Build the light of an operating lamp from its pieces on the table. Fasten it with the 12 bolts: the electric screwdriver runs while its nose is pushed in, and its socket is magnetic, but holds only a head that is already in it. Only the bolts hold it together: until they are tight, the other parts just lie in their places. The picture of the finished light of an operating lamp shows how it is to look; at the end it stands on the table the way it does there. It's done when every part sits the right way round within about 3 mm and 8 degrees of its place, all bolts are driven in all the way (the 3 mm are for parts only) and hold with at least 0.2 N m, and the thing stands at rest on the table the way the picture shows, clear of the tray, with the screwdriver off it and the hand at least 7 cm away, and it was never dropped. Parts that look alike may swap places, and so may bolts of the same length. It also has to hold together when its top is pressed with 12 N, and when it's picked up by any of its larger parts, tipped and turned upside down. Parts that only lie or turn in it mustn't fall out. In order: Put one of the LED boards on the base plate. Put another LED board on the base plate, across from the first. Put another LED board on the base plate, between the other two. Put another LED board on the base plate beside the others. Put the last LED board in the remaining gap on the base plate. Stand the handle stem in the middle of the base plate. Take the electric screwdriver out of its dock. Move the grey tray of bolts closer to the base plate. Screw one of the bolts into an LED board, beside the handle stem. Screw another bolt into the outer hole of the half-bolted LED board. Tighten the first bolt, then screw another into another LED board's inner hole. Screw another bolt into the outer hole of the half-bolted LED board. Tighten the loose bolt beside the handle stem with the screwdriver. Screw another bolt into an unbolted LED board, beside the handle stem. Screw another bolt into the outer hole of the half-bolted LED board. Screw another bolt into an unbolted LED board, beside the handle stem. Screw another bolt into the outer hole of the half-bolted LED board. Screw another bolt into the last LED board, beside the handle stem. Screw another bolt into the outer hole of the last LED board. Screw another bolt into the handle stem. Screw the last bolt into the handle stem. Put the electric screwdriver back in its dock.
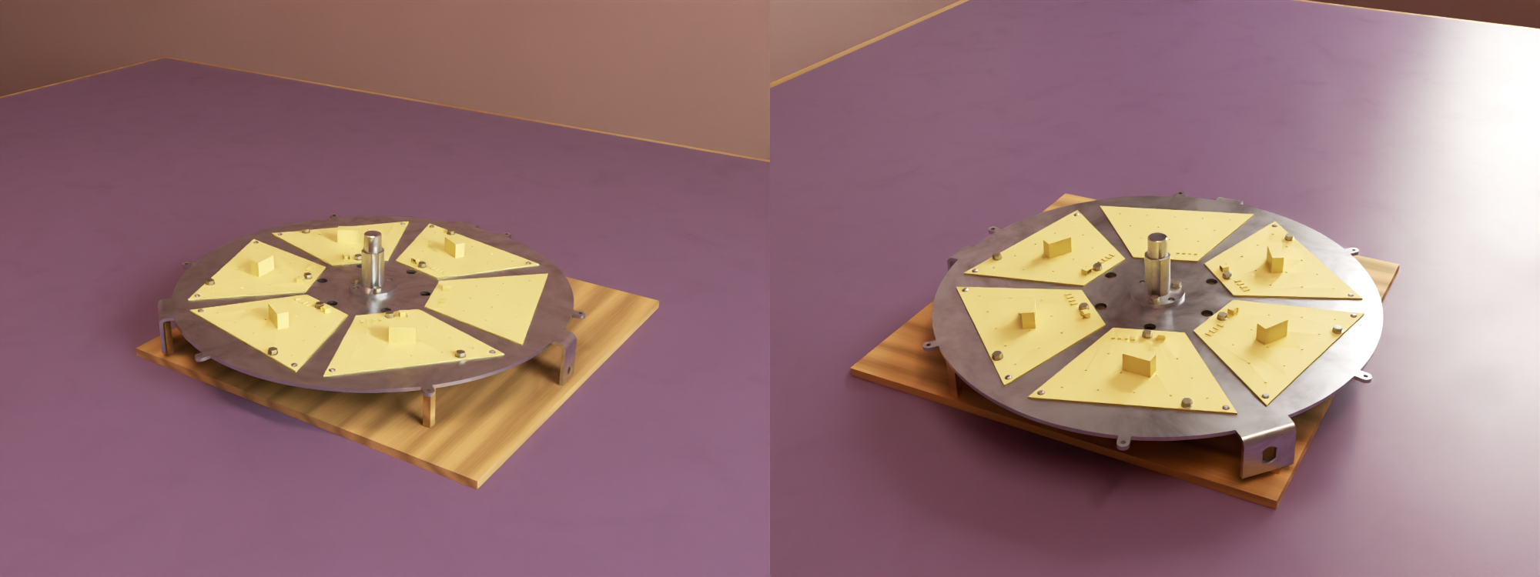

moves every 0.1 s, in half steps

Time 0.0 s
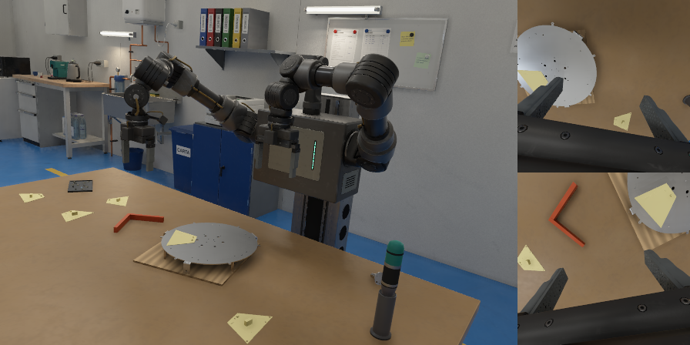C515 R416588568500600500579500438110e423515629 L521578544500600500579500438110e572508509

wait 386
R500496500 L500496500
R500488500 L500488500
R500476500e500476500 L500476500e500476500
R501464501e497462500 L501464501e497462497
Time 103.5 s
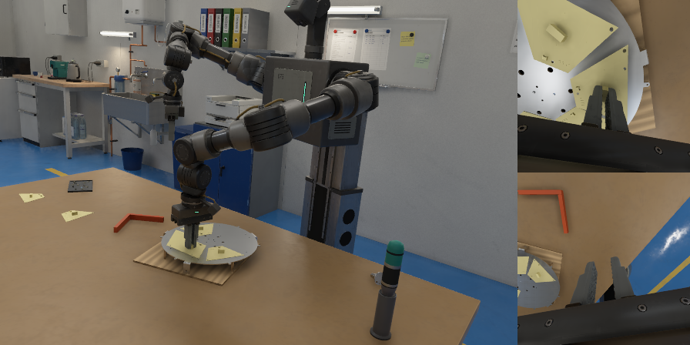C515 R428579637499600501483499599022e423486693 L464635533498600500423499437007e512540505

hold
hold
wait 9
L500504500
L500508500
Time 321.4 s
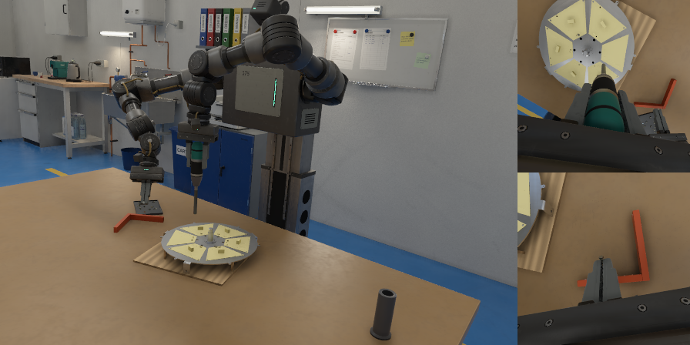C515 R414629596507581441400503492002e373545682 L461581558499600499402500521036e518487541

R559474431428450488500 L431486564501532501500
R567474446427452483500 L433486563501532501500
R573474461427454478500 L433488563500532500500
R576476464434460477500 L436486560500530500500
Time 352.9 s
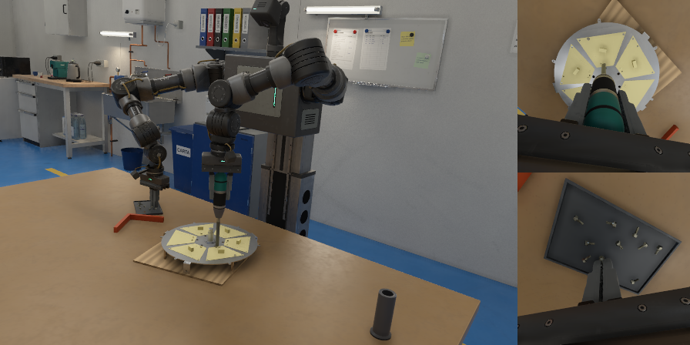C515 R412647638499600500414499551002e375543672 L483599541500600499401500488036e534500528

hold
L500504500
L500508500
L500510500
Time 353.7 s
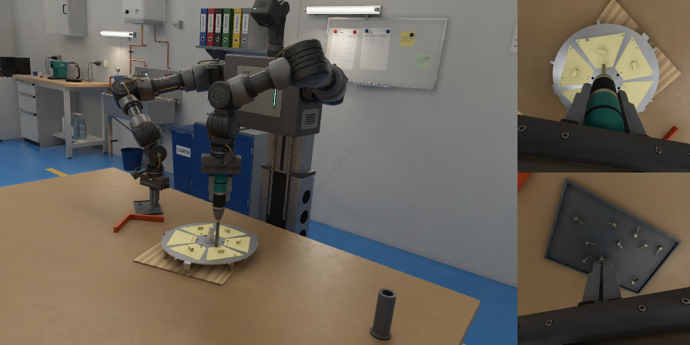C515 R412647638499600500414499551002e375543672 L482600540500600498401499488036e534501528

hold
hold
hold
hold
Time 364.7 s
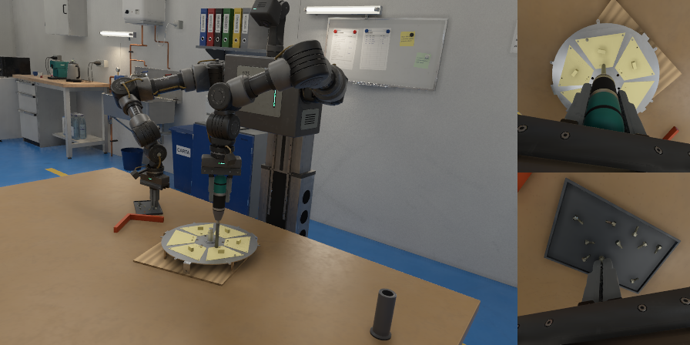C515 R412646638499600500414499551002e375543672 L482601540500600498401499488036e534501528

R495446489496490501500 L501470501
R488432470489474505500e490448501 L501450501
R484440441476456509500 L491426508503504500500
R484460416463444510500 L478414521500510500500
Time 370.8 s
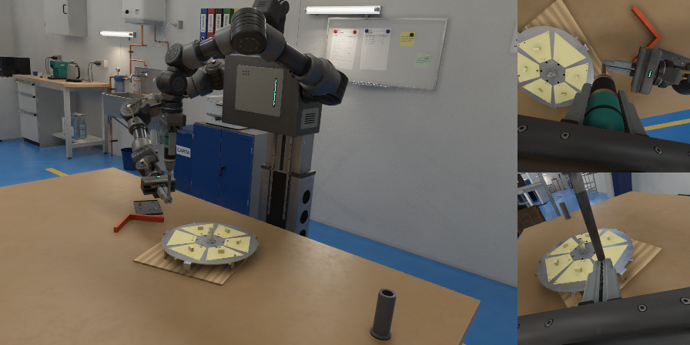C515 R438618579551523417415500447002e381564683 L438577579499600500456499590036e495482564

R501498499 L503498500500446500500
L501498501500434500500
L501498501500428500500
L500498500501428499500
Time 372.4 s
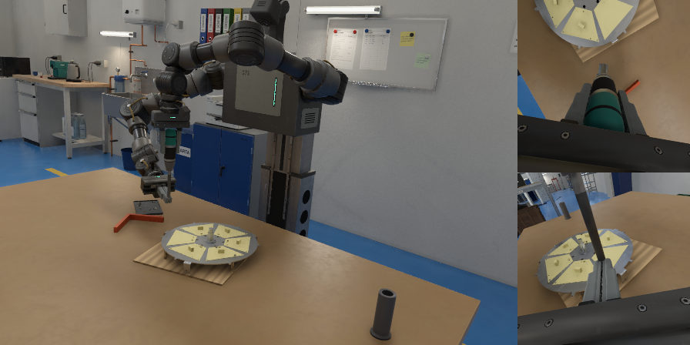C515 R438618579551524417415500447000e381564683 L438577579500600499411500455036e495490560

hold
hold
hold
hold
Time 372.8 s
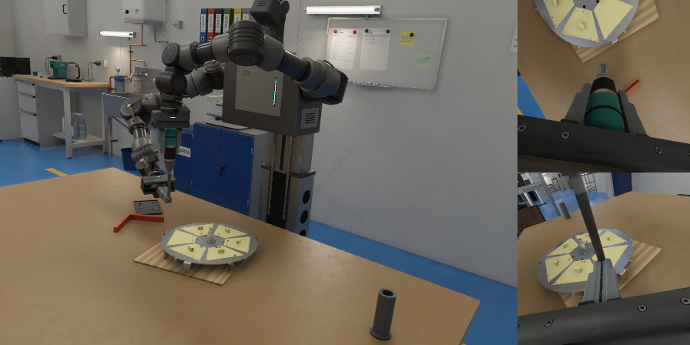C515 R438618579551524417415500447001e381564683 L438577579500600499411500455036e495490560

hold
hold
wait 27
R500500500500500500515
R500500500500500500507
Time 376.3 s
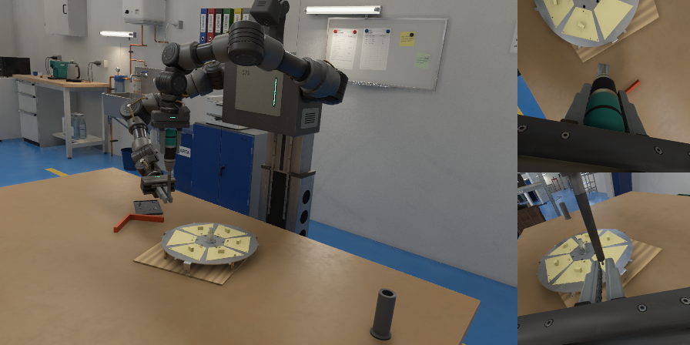C515 R438618579551523417415500447007e381564683 L438577579500600499411500455036e495490560

R483492532501500501500 L513490493
R474500552517498512500 L529494487501506501500e525488477
R471510563535496522500 L543504482501514501500
R469524570554496534500 L556510472500520500500
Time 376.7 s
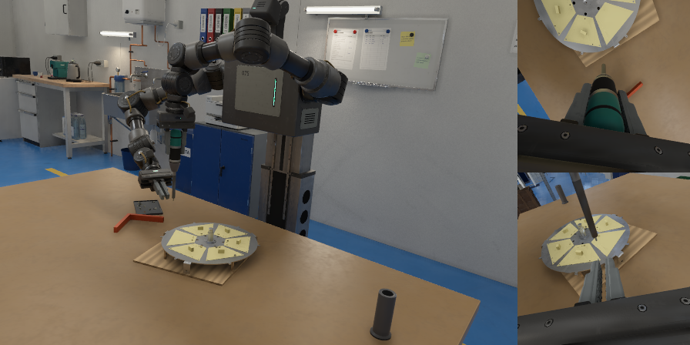C515 R433618589549540423416500446007e377557689 L444577576499600500408499460036e499489556

R468532574565494540500 L566516465500522500500
R462538582569494545500e473400462 L571518461501522499500
R452538592571494546500 L572518463501522499500
R444534599568494546500 L571516464500522500500
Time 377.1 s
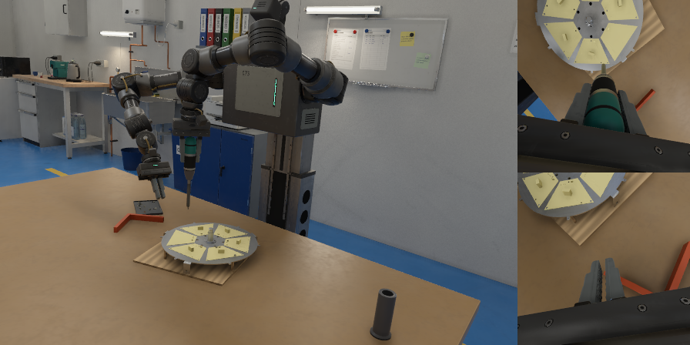C515 R427625603537577447417500444007e372539685 L456581570499600500404500472036e509489546

R436530604565494546500 L570516467500522500500
R433526604561494544500 L565526470500518500500e548506463
R433526598558494542500 L555538473499516499500
R444540580547496535500 L536550483499510499500
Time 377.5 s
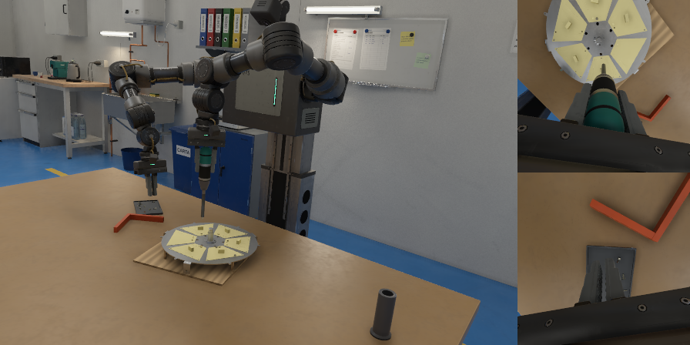C515 R413631625509599488420500440007e372528673 L469588563499600499401499487036e518491538

R457558559536498527500 L516554493
R476562536521498516500e515544469 L503546500501502499500
R488548514 L499532501
R497528506 L499514501
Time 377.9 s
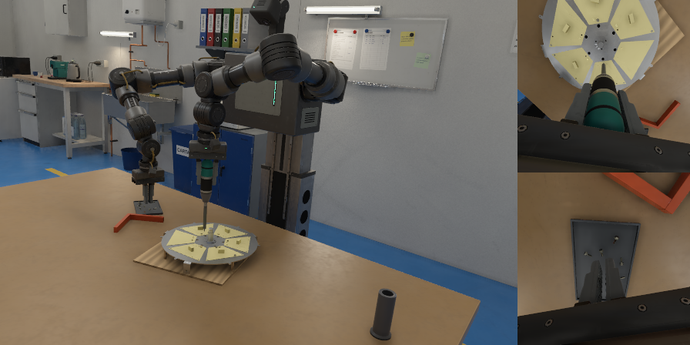C515 R408641631500600500420500439007e375533666 L470596563500600500401500488036e518498536

L503504503
hold
R503500500
hold
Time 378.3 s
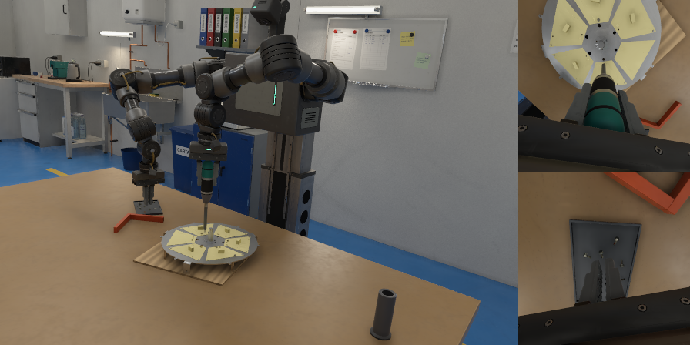C515 R408642631500600500420500439007e375534666 L471597563500600500401500488036e518499536

hold
L500496500499500501500
hold
hold
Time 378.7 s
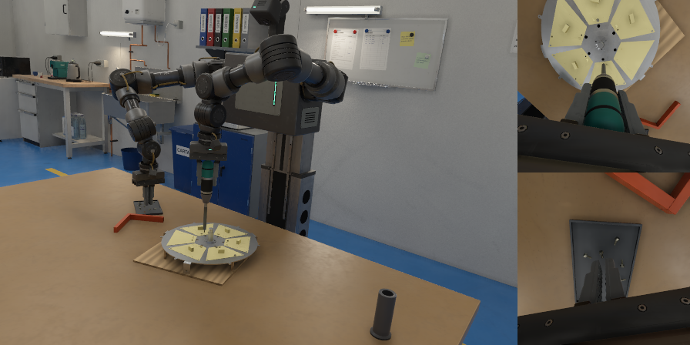C515 R408642631500600500420500439007e375534666 L471597563499600500401499488036e518498536

L500498500
hold
hold
hold
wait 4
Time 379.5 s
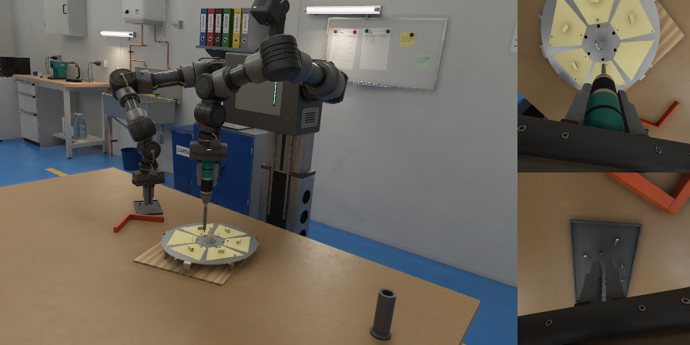C515 R408642631500600500420500439007e375534666 L470597563499600500401499488036e518499536

hold
hold
hold
hold
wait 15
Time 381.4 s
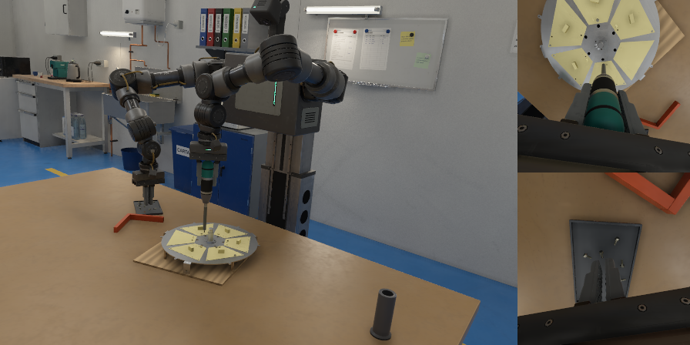C515 R408642631500600500420500439007e375534666 L470597563499600500401499488036e518499536

hold
hold
hold
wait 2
R501512501 L501502501
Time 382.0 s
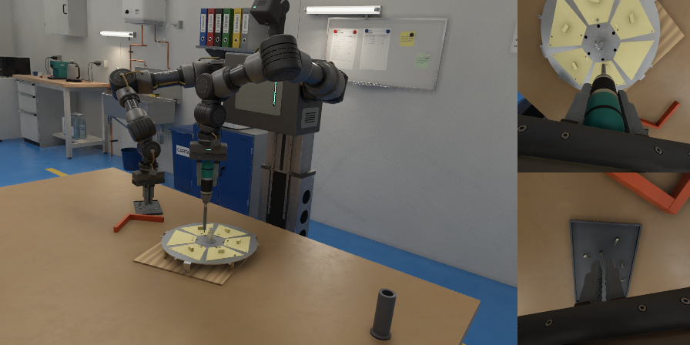C515 R408642631500600500420500439007e375534666 L470597563499600500401499488036e518499536

R503524500 L501504501
R503528500 L501506501
R501522499 L500504500
hold
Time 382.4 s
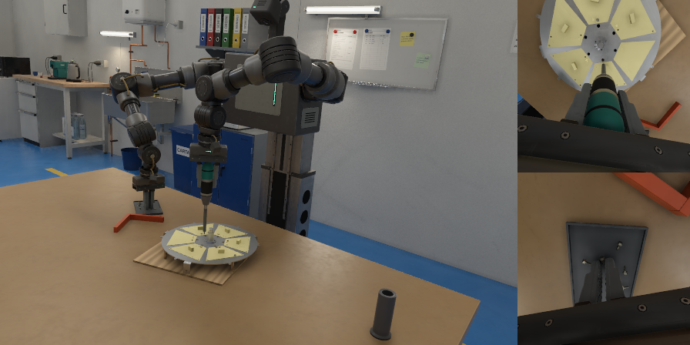C515 R409646631500600500420500439007e376538665 L470598563499600500401499488036e518500536

hold
L500498503
hold
L500500500
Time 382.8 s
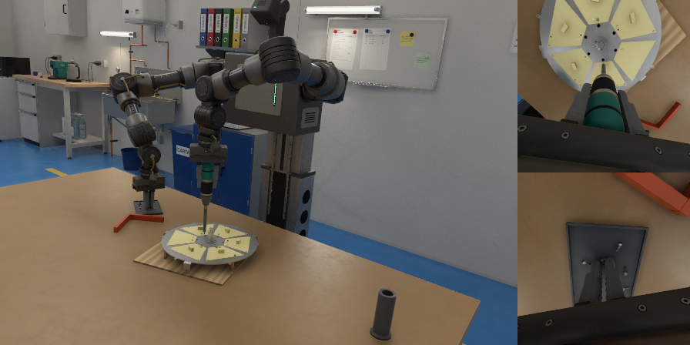C515 R409647631500600500420500439007e376538665 L470598563500600499401499488036e518500536

hold
L501498499
L503498500
L503498503
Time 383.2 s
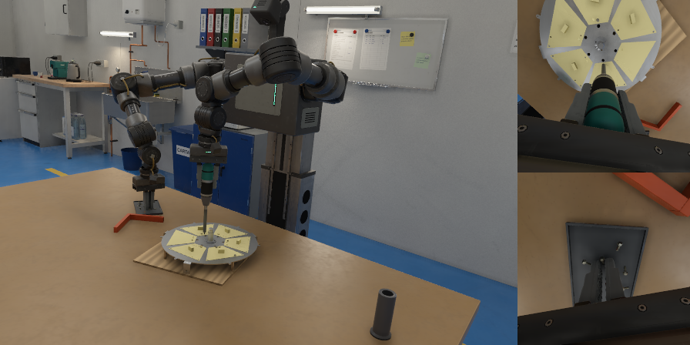C515 R409647631500600500420500439007e376538665 L471599563499600500401499488036e518500536

L500498506
L497498503
L494498500
L497498497503500500500
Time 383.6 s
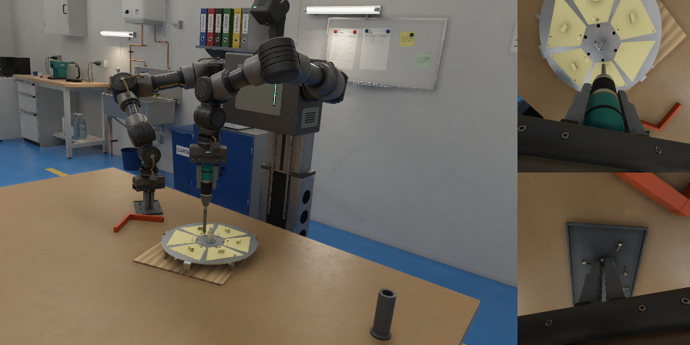C515 R409647631500600500420500439007e376538665 L470599563500600499401500488036e517500536

L501498499
L503500500
hold
hold
L500498503
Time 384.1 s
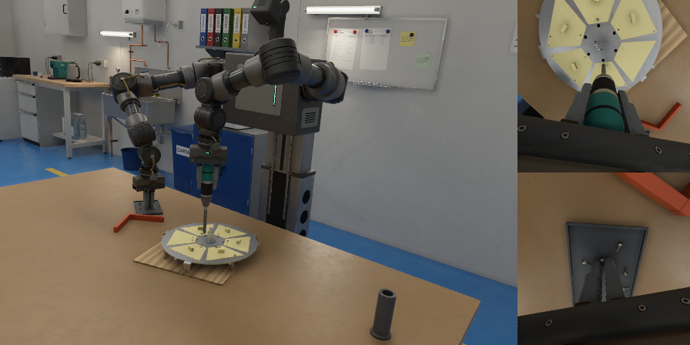C515 R409647631500600500420500439007e376538665 L471599563499600500401499488036e518501536

hold
hold
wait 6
R500502503
L501498499
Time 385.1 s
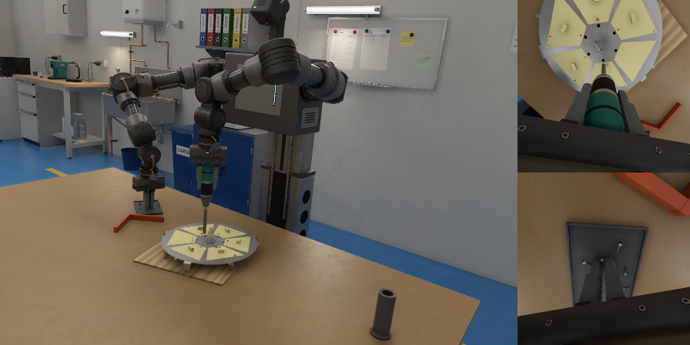C515 R409647631500600500420500439007e376538666 L471599563499600500401499488036e518501536

hold
hold
hold
R498502504501500499493
hold
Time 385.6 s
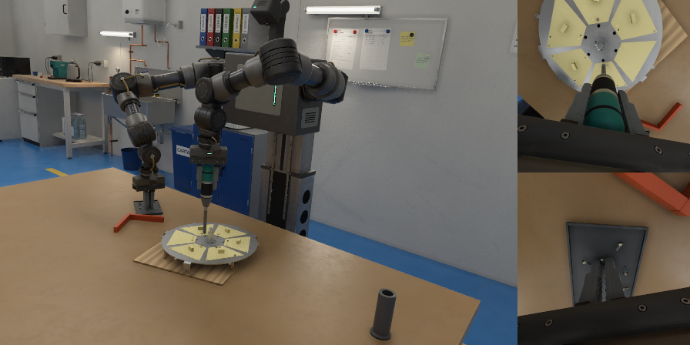C515 R409647631500600500420500439007e376538666 L471600562499600500401499488036e518501536

hold
R500502503
hold
hold
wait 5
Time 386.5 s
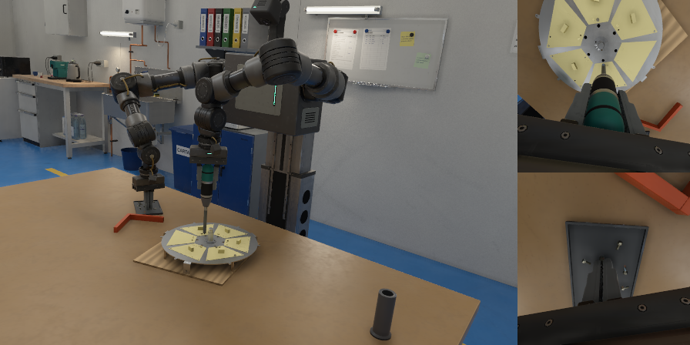C515 R408647631500600500420500440002e376538666 L471600562499600500401499488036e518501536

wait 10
L500500500
L500504500
L499508501
L500512503
L500512500
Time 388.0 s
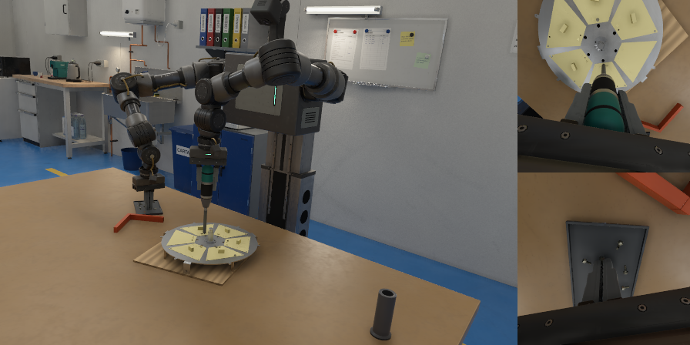C515 R409647631500600500420500439002e376538666 L471600563499600500401499488036e517501536

L500510500500500500500
L500510500
hold
hold
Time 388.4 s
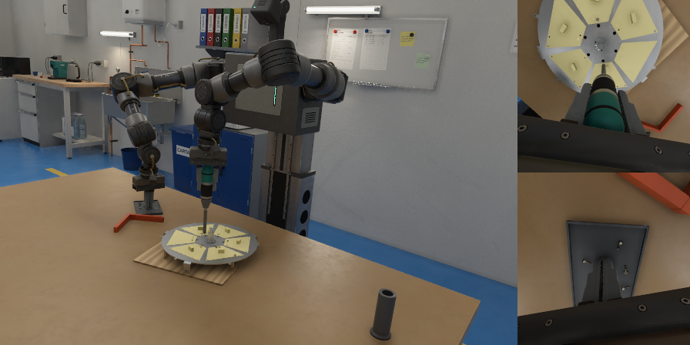C515 R409647631500600500420500439002e376538666 L471601563500600500401499488036e517502536

hold
hold
hold
L500506500
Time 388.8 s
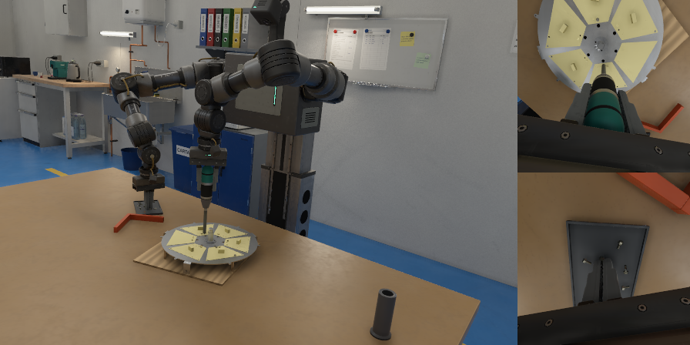C515 R409647631500600500420500439002e376538666 L471601563500600500401500488036e517502536

L500500500
L500496500
hold
hold
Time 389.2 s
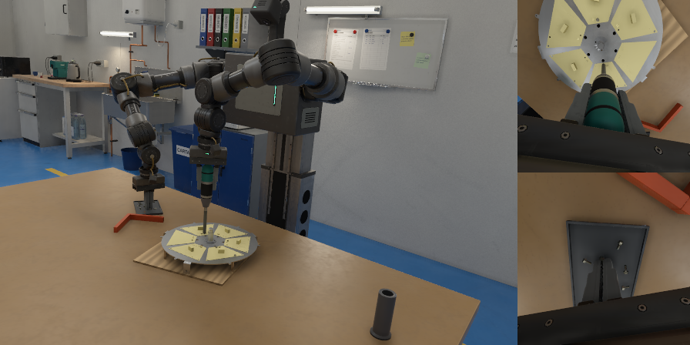C515 R409647631500600500420500439002e376538666 L471600563500600500401500488036e517501536

L500502500
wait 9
R500490500 L500496500
R500470500 L500486500
R506448486493500496500 L501474499
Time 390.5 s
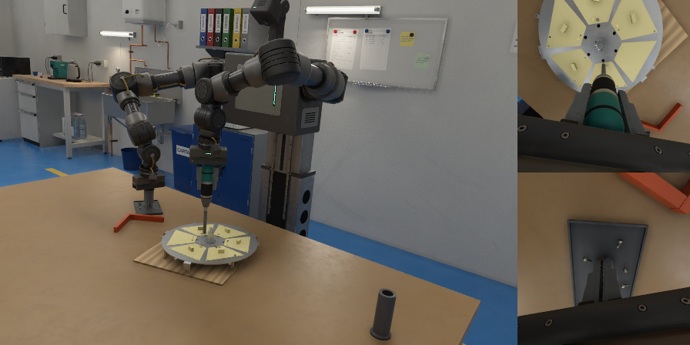C515 R408645631500600500420500439002e375537666 L471600563500600500401500488036e518501536

R522434468483502488500 L501460501
R540442443470504479500 L500448503e507458507
R556460417457504469500 L491434505
R564476402447504461500 L474432513500512500500
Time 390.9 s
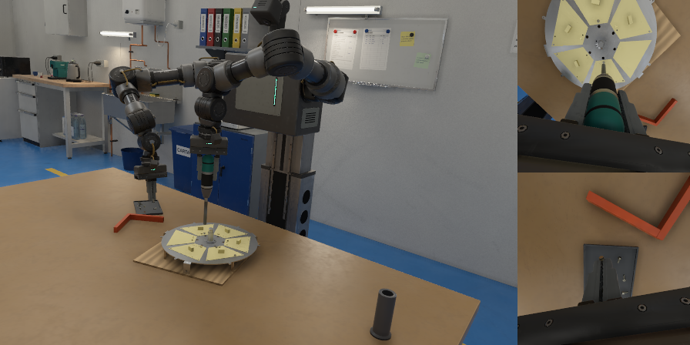C515 R415634621512598483419500441002e373533673 L470590563499600500401499488036e519494537

R564478396442504458500 L451446527500532500500
R561476396436506455500e502564564 L432462536500546500500
R557472397432506454500 L424474541500550500500
R550468404429506451500 L422478540500548500500
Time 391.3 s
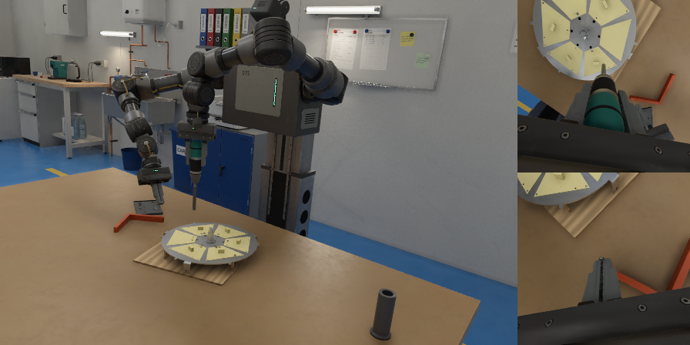C515 R428630601537577447418501443002e373545684 L459582569500600500401500514036e511488545

R540464414428506452500 L422478540500548500500e439482563
R532468423432506457500 L427478536499546501500
R529476429440506466500 L434480535499542501500
R527488439457506475500 L445484529500534503500
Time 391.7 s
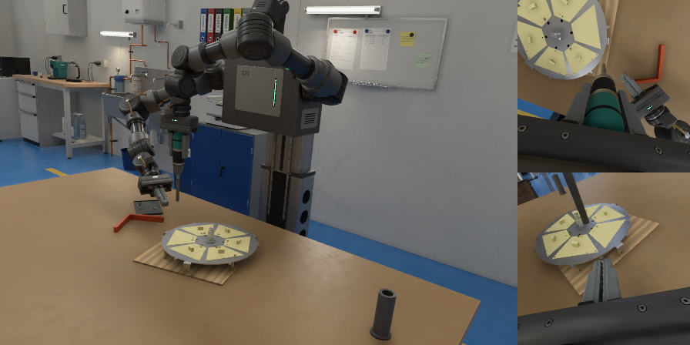C515 R435624585551535421416501446002e380562688 L444578576500600500410500543036e499485557

R526498451 L460490521501526501500
R519504471493502496500 L477494511500516500500
R512502486
L499496501
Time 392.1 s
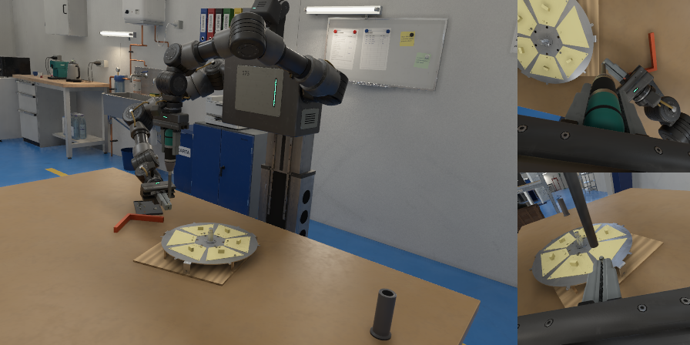C515 R438623578552524418415500447002e384569684 L439578579500600500416500555036e495485563

hold
hold
hold
hold
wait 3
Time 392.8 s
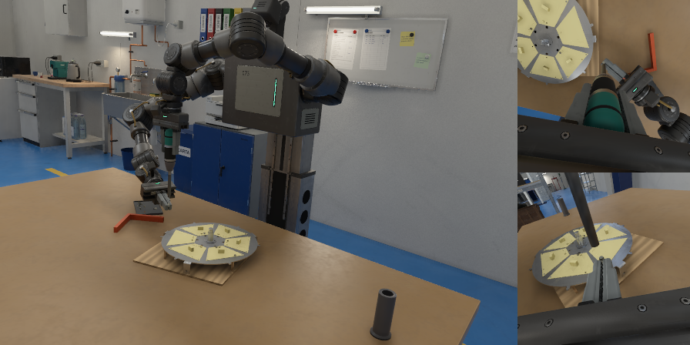C515 R438624578552524418415500447002e384569684 L439577579500600500416500554036e495485563

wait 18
R501498501 L501496501500496500500
R503488503 L501498501500486500500
R503480506 L500498500500474500500
R503476503 L501498499500462500500
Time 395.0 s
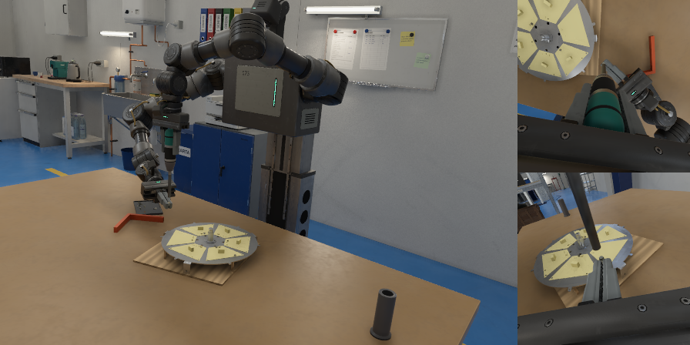C515 R439622579551524418415500447002e383568684 L439578579500600500412500547036e495486562

R501480501 L501496499500454500500
R501484499 L503498500500454500500
R500488500 L501498501500468500500
L501498501500502500500
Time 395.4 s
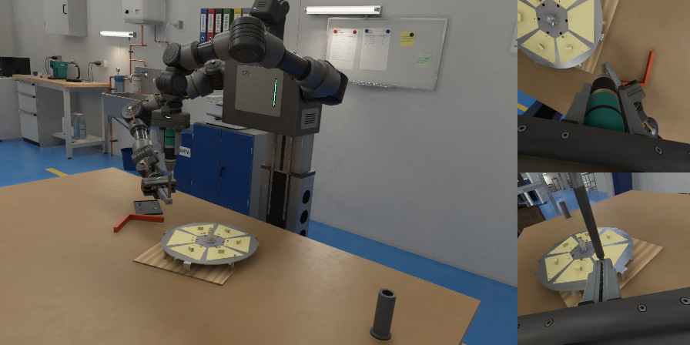C515 R439619579551524418415500447002e382567685 L439578579500600500402500520036e495488561

R500496500 L500496503500534500500e501486507
L500496503500556500500
L501496501500564500500
L501498501501566501500
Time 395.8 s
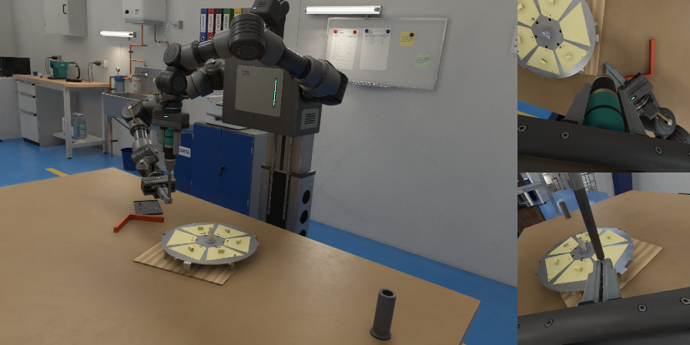C515 R439618579552524418415500447002e382566685 L439577579500600499413500549036e495485562

R501498501 L500498500501566501500
L500498500501564501500
R500498503 L501498501500562500500e501482513
R499496501 L501498501500558500500
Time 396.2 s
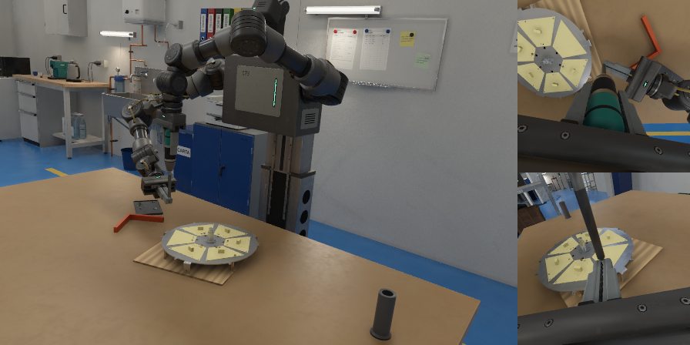C515 R439618579551524418415500447002e382566685 L439577579499600500438500578036e495483564

L501498501500544500500
R500496497 L500498500500504500500
L501500499500466500500
R501496499 L500500500500440500500
